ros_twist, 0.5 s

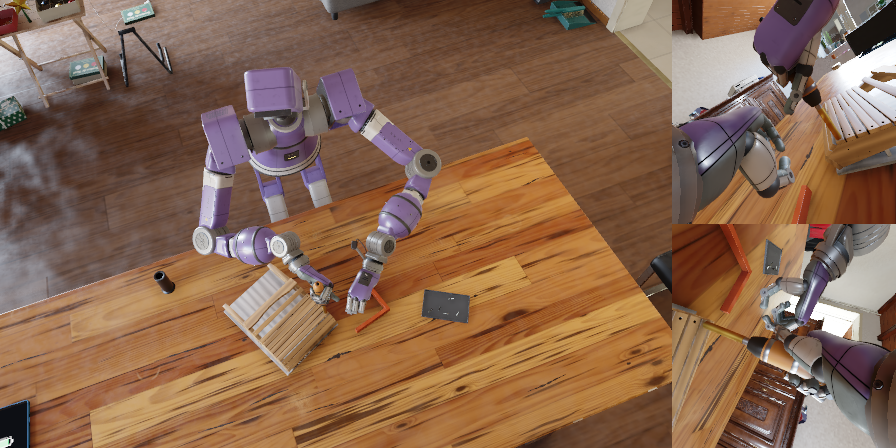R 595 -94 955, 85 -36 -39, 38 93 -4, 0, tips 65 96 79, 21 31 75, 5 28 62, -11 27 54. L 588 11 866, 32 -32 -89, -63 63 -45, 2, tips 18 -34 107, 18 -60 108, 7 -43 74, -10 -40 66. Base. Camera 1222 -160 2397, -52 12 -84, 34 94 -7

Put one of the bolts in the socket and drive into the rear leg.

right_twist: {linear: {x: -0.003, y: 0.002, z: 0.018}, angular: {x: 0.00, y: 0.00, z: 0.00}}
right_gripper: {position: 0.000}
right_thumb: {thumb_x: 0.000, thumb_y: 0.000, thumb_z: 0.000}
right_index: {index_x: 0.000, index_y: 0.000, index_z: 0.000}
right_middle: {middle_x: 0.000, middle_y: 0.000, middle_z: 0.000}
right_ring: {ring_x: 0.000, ring_y: 0.000, ring_z: 0.000}
left_twist: {linear: {x: 0.000, y: 0.000, z: 0.000}, angular: {x: 0.00, y: 0.00, z: 0.00}}
left_gripper: {position: 0.002}
left_thumb: {thumb_x: 0.000, thumb_y: 0.000, thumb_z: 0.000}
left_index: {index_x: 0.000, index_y: 0.000, index_z: 0.000}
left_middle: {middle_x: 0.000, middle_y: 0.000, middle_z: 0.000}
left_ring: {ring_x: 0.000, ring_y: 0.000, ring_z: 0.000}
cmd_vel: {linear: {x: 0.000, y: 0.000}, angular: {z: 0.000}}
